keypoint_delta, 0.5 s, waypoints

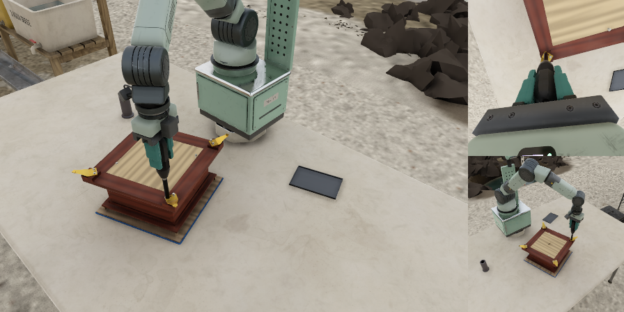R -162 541 639, 0 100 0, 47 0 88, 32. Camera 1583, 0 64 77, 100 0 0

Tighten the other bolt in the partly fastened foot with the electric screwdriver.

R500496500516501528487501472
